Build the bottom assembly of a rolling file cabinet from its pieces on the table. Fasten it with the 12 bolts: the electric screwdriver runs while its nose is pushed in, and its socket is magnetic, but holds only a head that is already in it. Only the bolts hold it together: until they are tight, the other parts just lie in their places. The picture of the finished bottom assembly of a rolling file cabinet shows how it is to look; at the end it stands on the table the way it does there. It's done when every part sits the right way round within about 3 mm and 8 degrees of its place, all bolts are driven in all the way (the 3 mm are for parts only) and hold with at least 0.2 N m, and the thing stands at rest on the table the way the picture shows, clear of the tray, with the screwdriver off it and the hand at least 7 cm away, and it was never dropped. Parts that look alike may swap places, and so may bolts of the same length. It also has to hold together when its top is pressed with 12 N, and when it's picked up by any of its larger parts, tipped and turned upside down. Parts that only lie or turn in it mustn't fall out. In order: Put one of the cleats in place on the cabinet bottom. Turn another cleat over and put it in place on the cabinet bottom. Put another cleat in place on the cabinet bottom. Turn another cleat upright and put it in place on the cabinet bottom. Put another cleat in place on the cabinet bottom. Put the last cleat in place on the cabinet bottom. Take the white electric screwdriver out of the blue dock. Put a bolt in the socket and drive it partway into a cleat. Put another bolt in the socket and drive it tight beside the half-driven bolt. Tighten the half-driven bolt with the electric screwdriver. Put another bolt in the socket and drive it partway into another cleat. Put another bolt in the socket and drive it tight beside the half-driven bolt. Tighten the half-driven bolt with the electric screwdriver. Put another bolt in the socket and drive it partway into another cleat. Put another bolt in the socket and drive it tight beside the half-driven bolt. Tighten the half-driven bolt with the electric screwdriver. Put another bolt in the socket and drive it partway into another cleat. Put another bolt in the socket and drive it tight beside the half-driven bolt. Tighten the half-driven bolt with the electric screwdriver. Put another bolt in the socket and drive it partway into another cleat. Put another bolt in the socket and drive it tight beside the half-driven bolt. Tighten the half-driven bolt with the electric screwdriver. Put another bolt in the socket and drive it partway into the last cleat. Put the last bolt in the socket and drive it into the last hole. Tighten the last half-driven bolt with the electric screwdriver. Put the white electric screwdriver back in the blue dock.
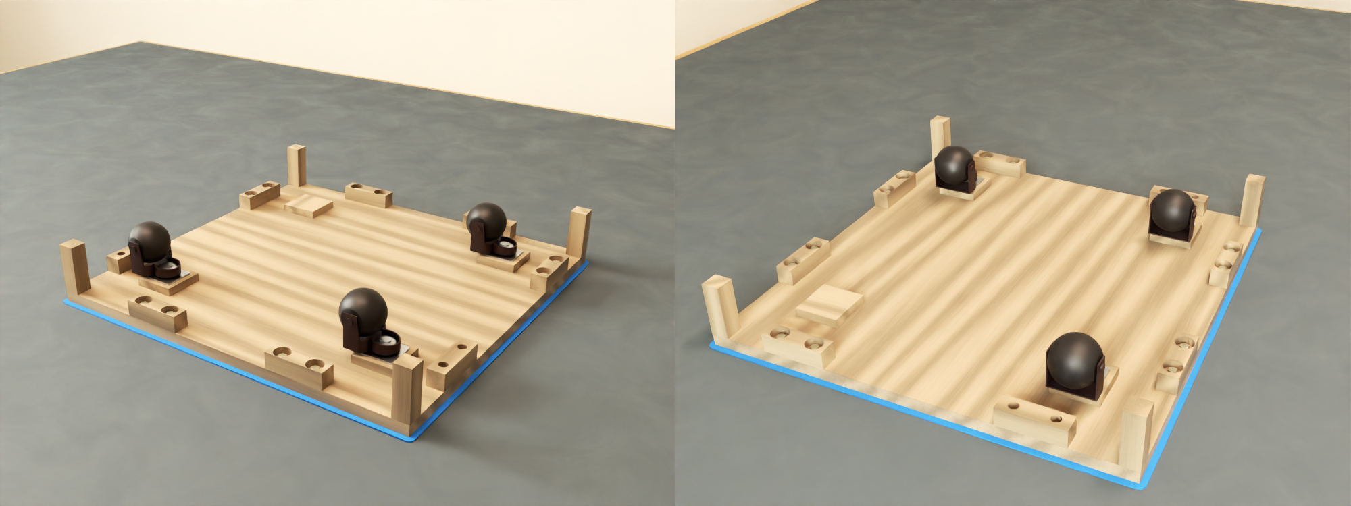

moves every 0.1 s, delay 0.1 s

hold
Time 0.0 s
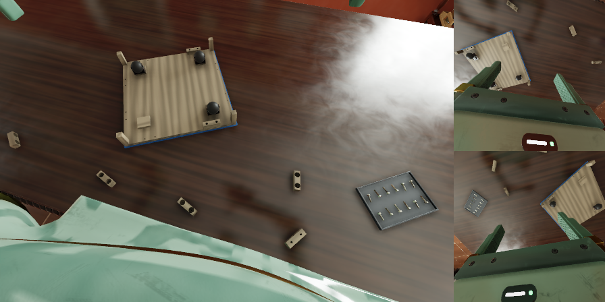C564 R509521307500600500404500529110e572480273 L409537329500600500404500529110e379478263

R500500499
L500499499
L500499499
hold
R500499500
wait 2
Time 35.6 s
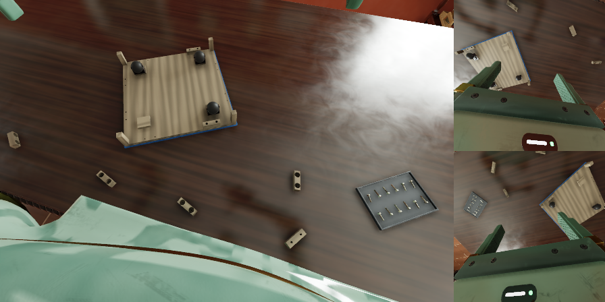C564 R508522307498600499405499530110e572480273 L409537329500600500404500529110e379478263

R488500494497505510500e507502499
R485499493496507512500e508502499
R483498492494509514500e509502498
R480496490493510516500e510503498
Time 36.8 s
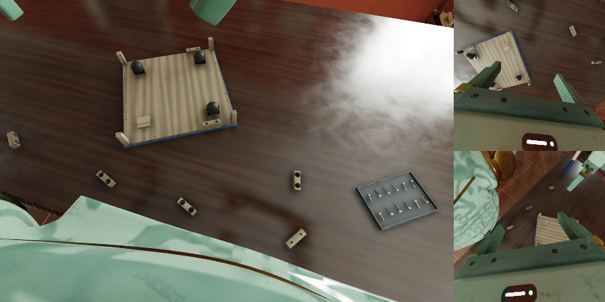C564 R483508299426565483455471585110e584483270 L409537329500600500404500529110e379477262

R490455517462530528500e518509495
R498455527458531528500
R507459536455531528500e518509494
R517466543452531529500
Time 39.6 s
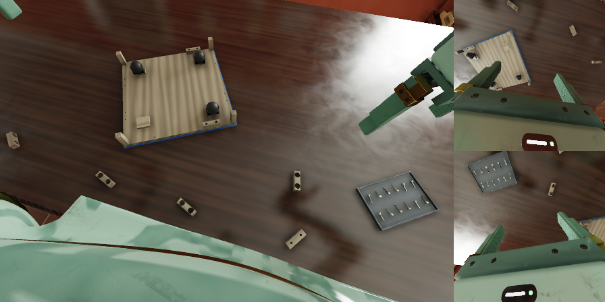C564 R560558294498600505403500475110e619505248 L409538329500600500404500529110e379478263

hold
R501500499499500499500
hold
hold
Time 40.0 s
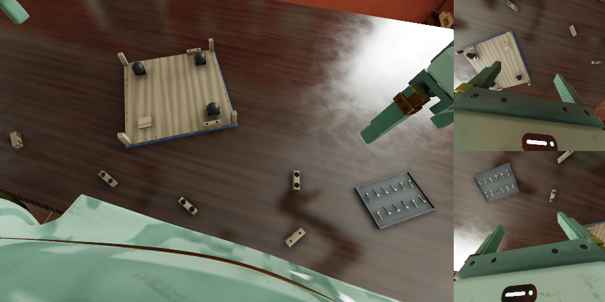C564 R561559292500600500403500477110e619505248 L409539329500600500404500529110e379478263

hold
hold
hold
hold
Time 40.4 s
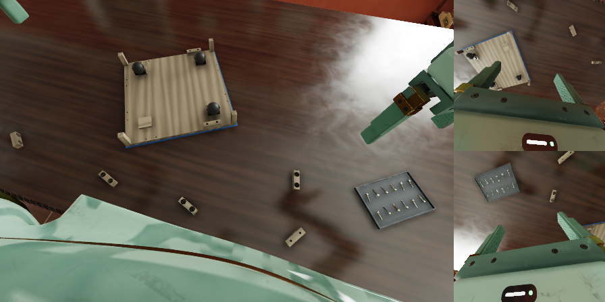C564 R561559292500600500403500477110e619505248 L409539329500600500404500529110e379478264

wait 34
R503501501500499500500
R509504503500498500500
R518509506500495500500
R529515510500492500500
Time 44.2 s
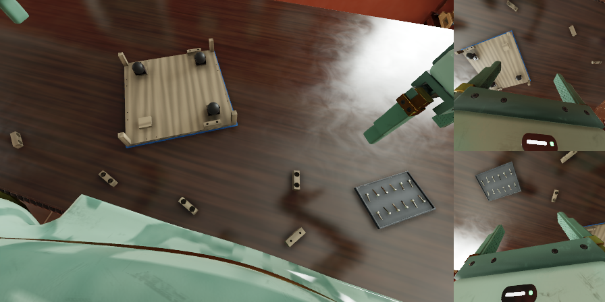C564 R564561293500600500403500475110e620507248 L409539329500600500404500529110e379478264

R537519513500491500500
R541520514501490500500
R540519514501490500500
R535517513500491500500
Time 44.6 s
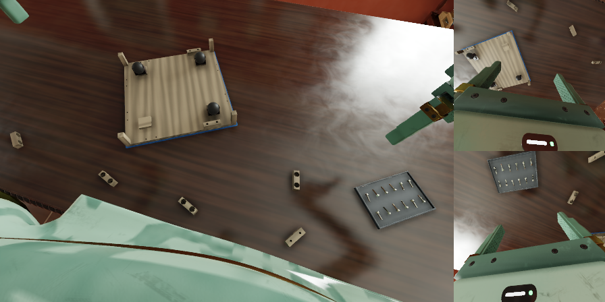C564 R579569299499600500408499462110e624515243 L409539329500600500404500529110e379478263

R527513510500493499500
R517508506501495499500
R509504503
R503501501500499500500
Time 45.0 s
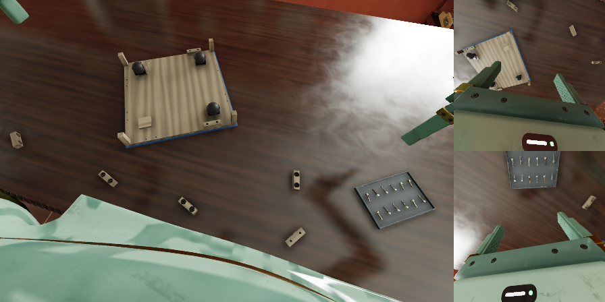C564 R589574303499600500412500453110e626521240 L409539329500600500404500529110e379478263

hold
R500499500
hold
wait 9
Le496505502
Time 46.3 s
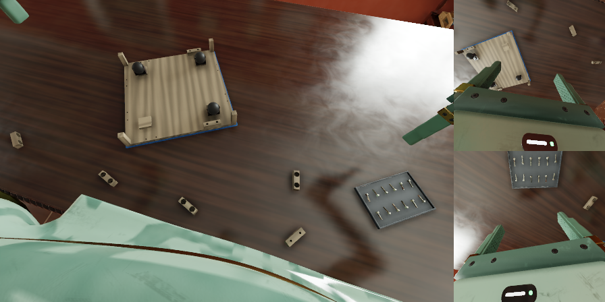C564 R590574303499600500412500453110e626521240 L409539329500600500404500529110e379478264

Le488516505
Le482526509
Le481530512
Le483530513
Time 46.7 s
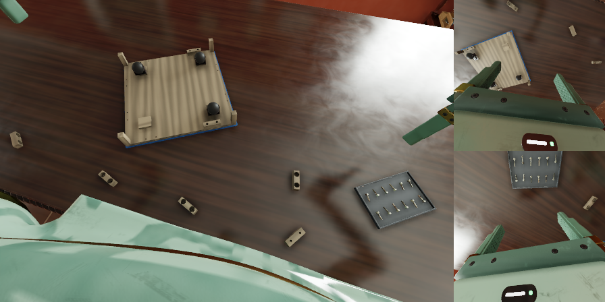C564 R590574303499600500412500453110e626521240 L409538329500600500404500529110e375484265

Le486529513
hold
hold
hold
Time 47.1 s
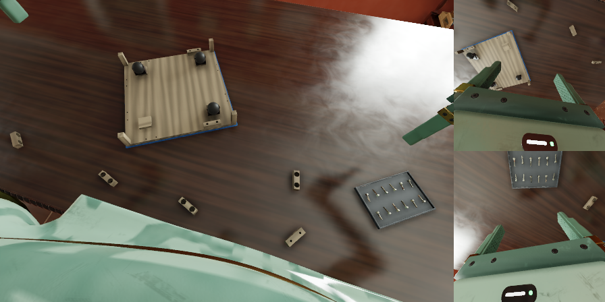C564 R590574303499600500412500453110e626521240 L409539329500600500404500529110e369495270

hold
hold
hold
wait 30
B500497500
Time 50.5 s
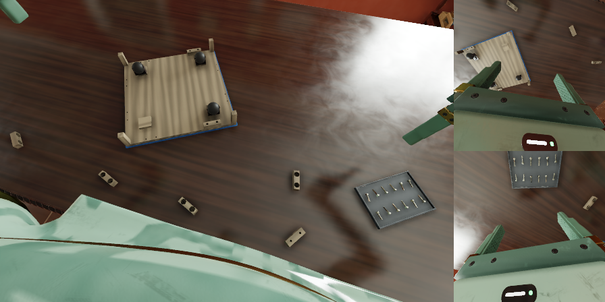C564 R590574303499600500412500453110e626521240 L409539329500600500404500529110e369495270

B500488500
B500474500
B500461500
B500455500
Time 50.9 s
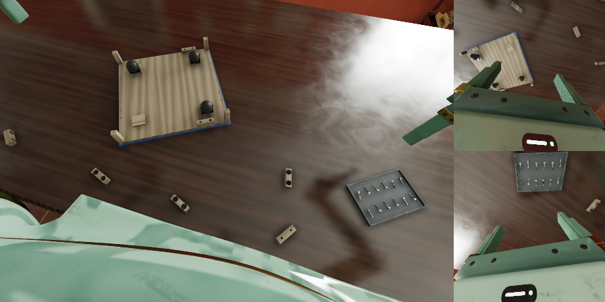C564 R590574303500600500412500453110e625521240 L409539329500600500404501529110e368495270

B500457500
B500466500
B500479501
hold
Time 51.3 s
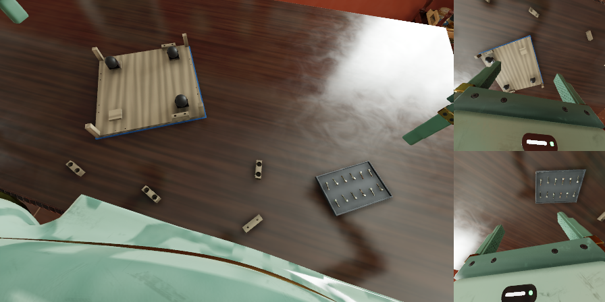C564 R590574303499600500412499453110e625521241 L409538329500600500404500529110e367495270

hold
hold
hold
hold
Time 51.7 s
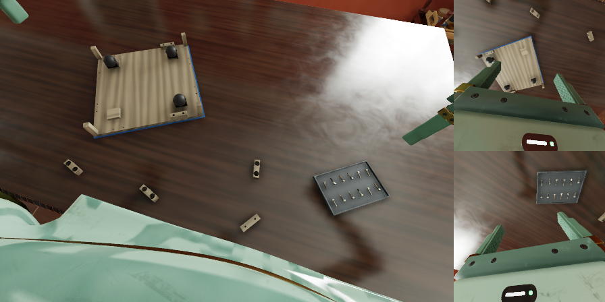C564 R590574303499600500412500453110e626521240 L409539329500600500404500529110e369495270

hold
hold
hold
hold
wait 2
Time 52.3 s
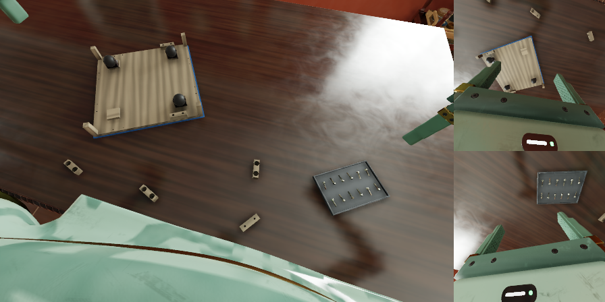C564 R590574303499600500412500453110e626521240 L409539329500600500404500529110e369495270

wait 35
B500501500
B500506500
B500513500
B500520500
B500527500
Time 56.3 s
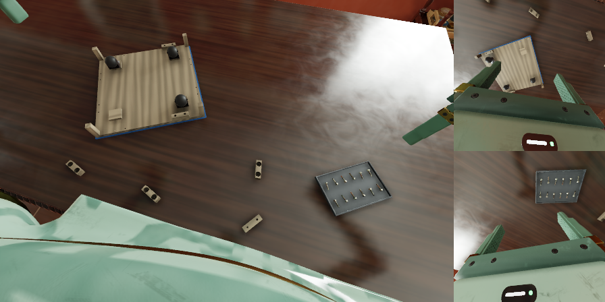C564 R590574303499600500412499453110e626521240 L409538329500600500404500529110e369495270

B500533500
B500539499
B500545499
B500551500
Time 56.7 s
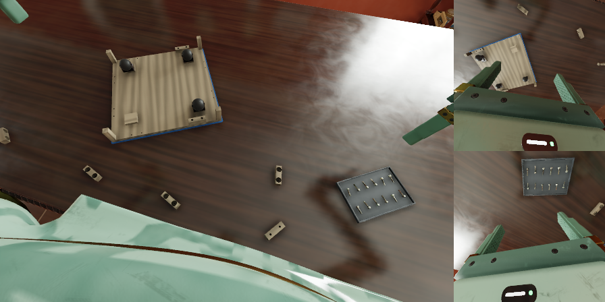C564 R590574303499600500412499453110e626521240 L409538329500600500404500529110e369495270

B500555500
B500558500
B500560500
B500562499
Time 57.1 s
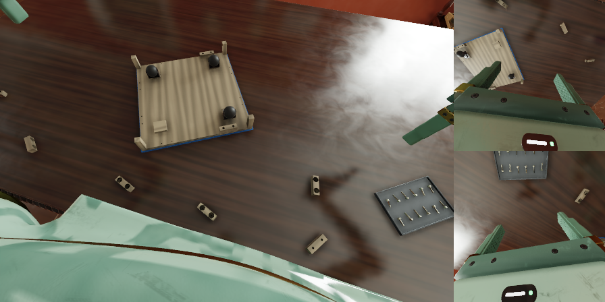C564 R590574303499600500412500453110e626521240 L409539329500600500404500529110e369495270

B500563499
B500563500
B500562500
B500561499
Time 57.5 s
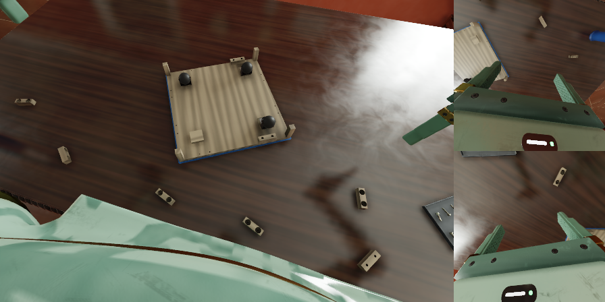C564 R590574303499600500412500453110e626521240 L409539329500600500404500529110e369495270

B500558499
B500554500
B500550500
B500545500
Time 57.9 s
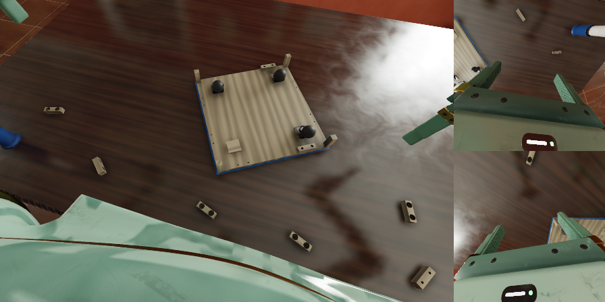C564 R590574303500600500412500453110e626521240 L409539329500600500404500529110e369495270

B500539500
B500533500
B500527500
B500520500
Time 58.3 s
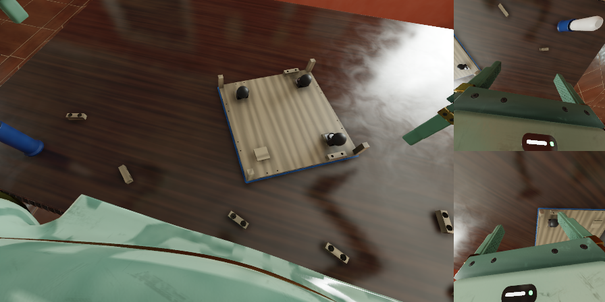C564 R590574303500600500412500453110e626521240 L409539329500600500404500529110e369495270

B500512500
hold
hold
hold
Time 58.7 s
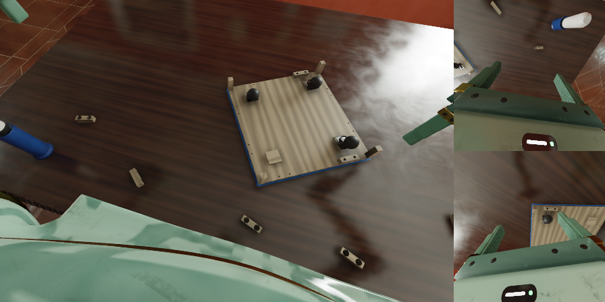C564 R590574303500600500412500453110e626521240 L409539329500600500404500529110e369495270

hold
hold
hold
hold
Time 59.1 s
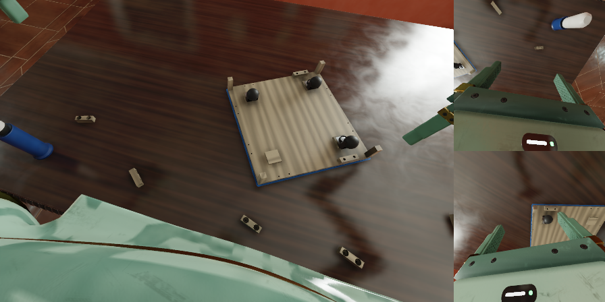C564 R590574303500600500412500453110e626521240 L409539329500600500404500529110e369495270

hold
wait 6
R501501498500499500500
R505504494500495500500
R511509487500490500500
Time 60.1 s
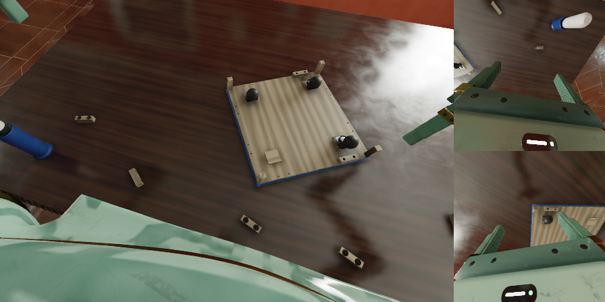C564 R590574303499600500412500452110e626521240 L409539329500600500404500529110e369495270

R518515476500484500500
R523519468500480500500
R527522465500477500500
R528524465500475500460
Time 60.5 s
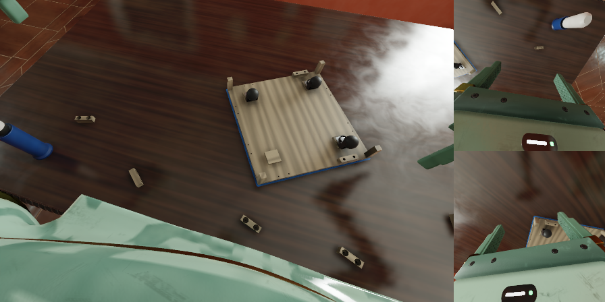C564 R597580294499600500424500435110e629526229 L409539329500600500404500529110e369495270

R528525464500474500460
R528525463500475500460
R529525462500475499482
R528525464500476499500
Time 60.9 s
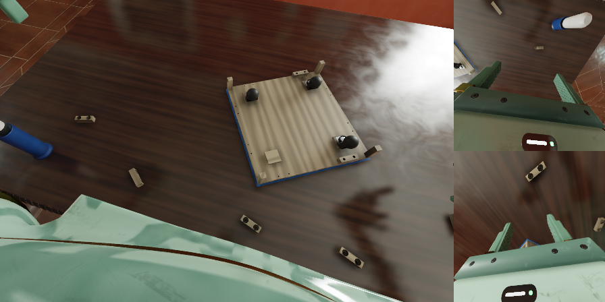C564 R609591279499600500453500412070e630531209 L409538329500600500404500529110e369495270

R525523469500479500500
R519518476500484500500
R511511485500490500500
R505505493500495499500
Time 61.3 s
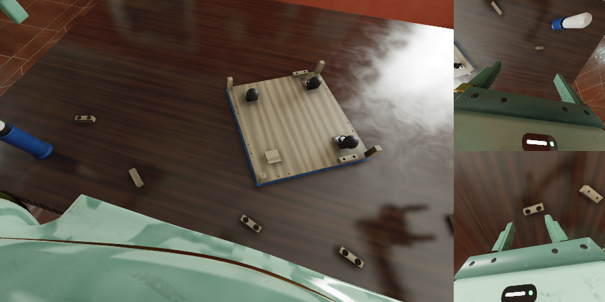C564 R620600265499600500482500402062e627531195 L409538329500600500404500529110e369495270

hold
R500500499500499500500
hold
hold
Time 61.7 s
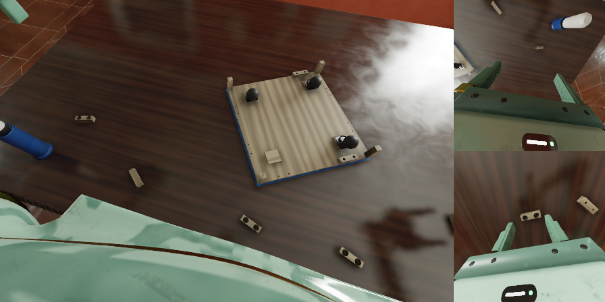C564 R621602264500600500487500401062e627531193 L409539329500600500404500529110e369495270

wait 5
R500501500
R500507500
R500513499500501500500
R500515499
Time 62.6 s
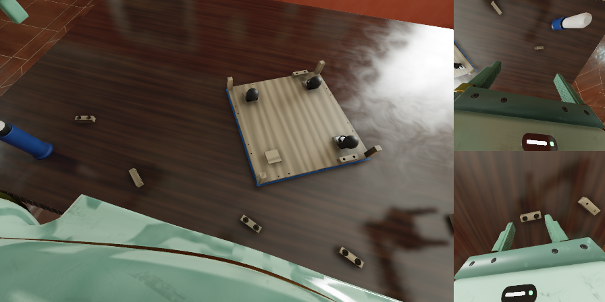C564 R621604264500600500487500401062e627531194 L409538329500600500404500529110e369495270

R500514499
R499512499
R499510499
R500506499
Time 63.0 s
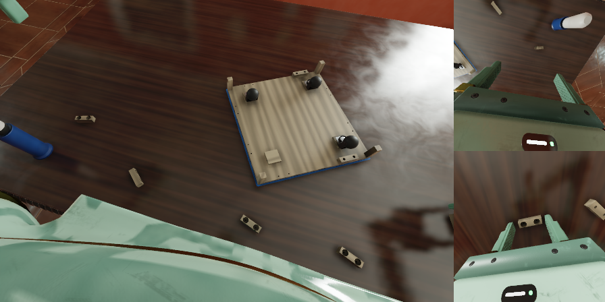C564 R621610263500600500486500401062e628532195 L409538329500600500404500529110e369495270

hold
hold
R500500500500500500460
R500500500500500500460
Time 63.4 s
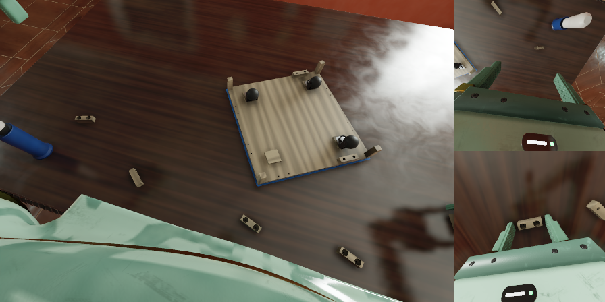C564 R621611263500600500486500401060e628532196 L409538329500600500404500529110e369495270

R500500500500500500460
R499499499500500500490
R499499499500500500490
R500499500500500500490
R500500500
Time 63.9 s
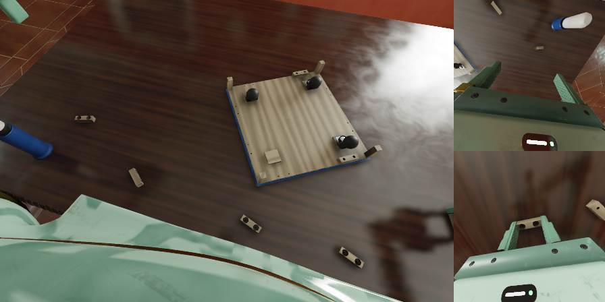C564 R621611263500600500486500401046e628532195 L409538329500600500404500529110e369495270

hold
hold
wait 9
R499493500
R498485501
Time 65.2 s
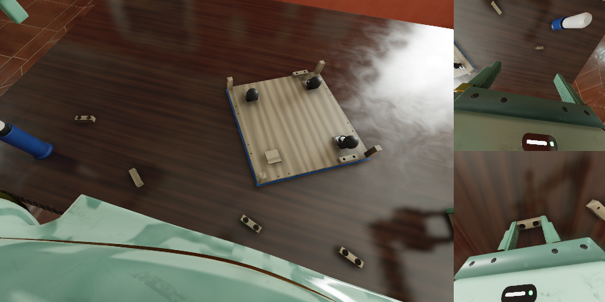C564 R621611263500600500486500401046e628532196 L409538329500600500404500529110e369495270

R494479511500499500500
R488478524500497500500
R483483535500496500500
R478489541500495500500
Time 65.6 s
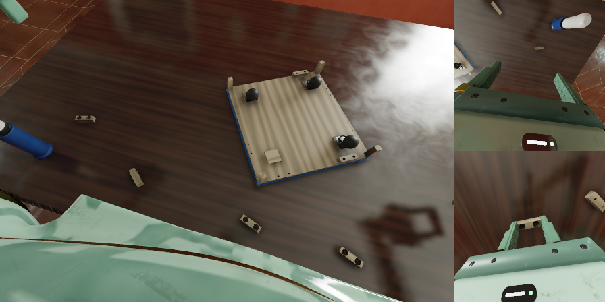C564 R618603268500600501488501401046e628532199 L409538329500600500404500529110e369495270

R476493543500495500500e505501548
R477495543501495500500
R477496543501495500500
R475498544500495500500
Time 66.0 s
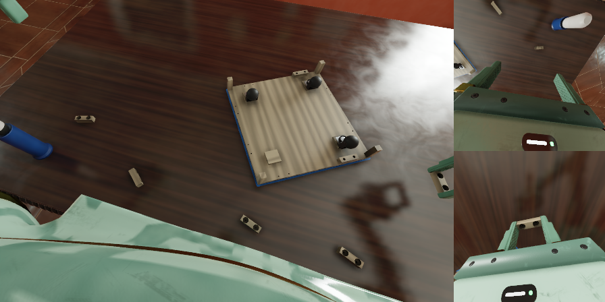C564 R609600286500600500495500400046e630532218 L409538329500600500404500529110e369495270

R476498545500495500500
R477497544501495500500
R477496544501495500500
R478495544501495500500
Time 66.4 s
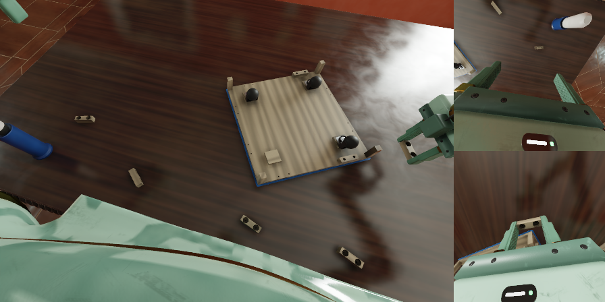C564 R599599305500600500503500400046e627533239 L409538329500600500404500529110e369495270

R478495544501495500500
R478495544501495500500
R478497544501495500500
R479498544501495500500
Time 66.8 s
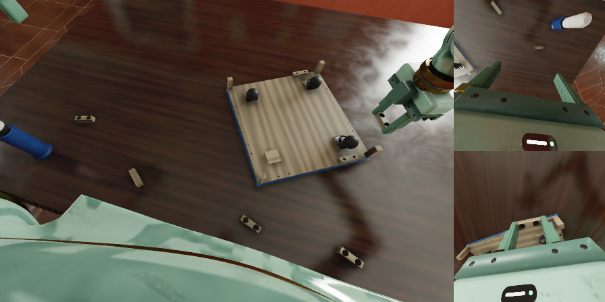C564 R589597324500600499510499401046e618533258 L409538329500600500404500529110e369495270

R478498544501495500500
R477497543501495500500
R477496541502495499500
R479497539502495499500
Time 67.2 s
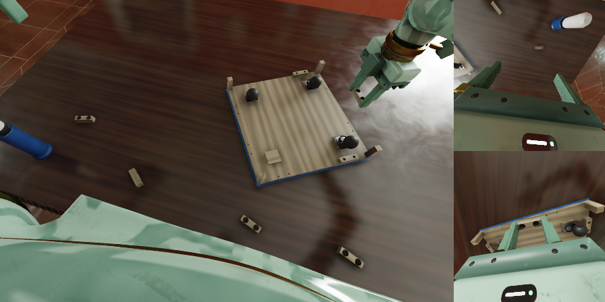C564 R580596343499600499518499402046e603535275 L409538329500600500404500529110e369495270

R485498530
R490499518501498500500
R495499510
R497500506
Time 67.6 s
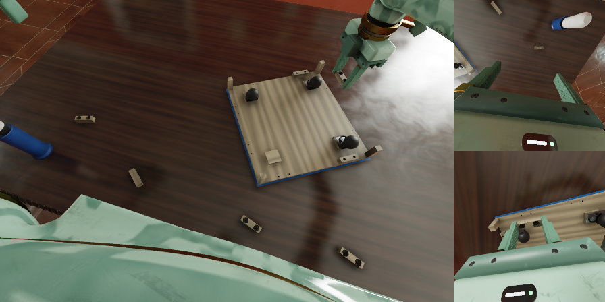C564 R573595355500600500523500403046e589535285 L409538329500600500404500529110e369495270

R498500503
hold
R500499500
hold
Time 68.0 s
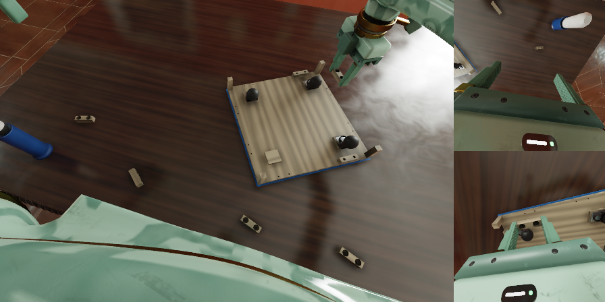C564 R572595357500600501523501403046e586536286 L409538329500600500404500529110e369495270

hold
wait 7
R500505499500499500500
R500513499499499500500
R500520499
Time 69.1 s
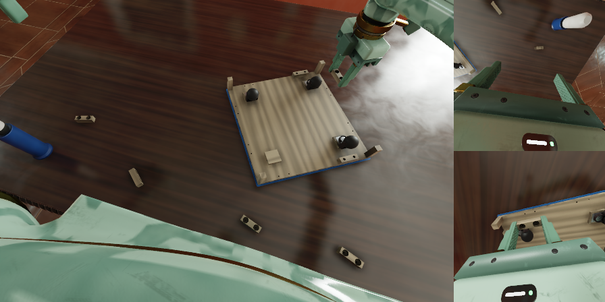C564 R572597357500600500524500403046e586536287 L409538329500600500404500529110e369495270

R500524499e494509502
R501521499500499500500
R501515499
R501510499
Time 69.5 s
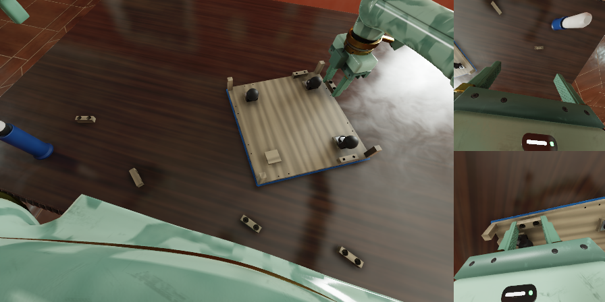C564 R572607357500600499525499403046e584540287 L409539329500600500404500529110e369495270

R500506500
hold
R499500499
hold
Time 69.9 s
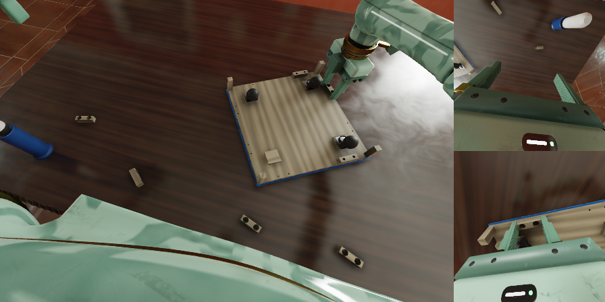C564 R572609357500600499525499403046e583542287 L409539329500600500404500529110e369495270

hold
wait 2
R500500500
R501500500500501500500
hold
